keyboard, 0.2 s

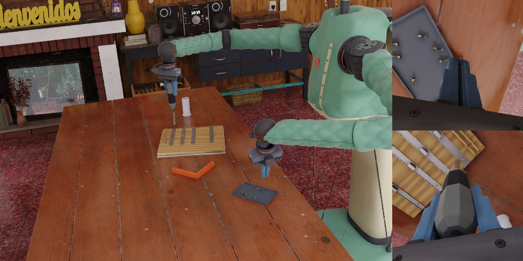R -176 675 2083, 0 100 0, -83 0 56, 34. L 192 825 1477, 0 96 29, 98 -6 21, 2. Camera 1659, -3 39 92, 100 8 0

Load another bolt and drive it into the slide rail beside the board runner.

R> d18 r9 s25 x34 L> a10 r20 w38 i17 e3 j2 x2
